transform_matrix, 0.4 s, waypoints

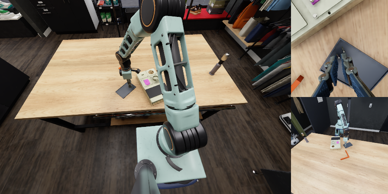R 486 211 783, 0 0 -100, -100 -3 0, 11. Base. Camera -14 128 1427, 50 -5 -86, -9 -100 0
matrix: 0.031 -1.000 0.000 0.486 -1.000 -0.031 0.000 0.211 0.000 0.000 -1.000 0.783; gripper: 0.011
base: 0.000 0.000 0.000

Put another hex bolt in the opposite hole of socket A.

matrix: 0.030 -1.000 -0.001 0.486 -1.000 -0.030 0.000 0.211 0.000 0.001 -1.000 0.783; gripper: 0.007
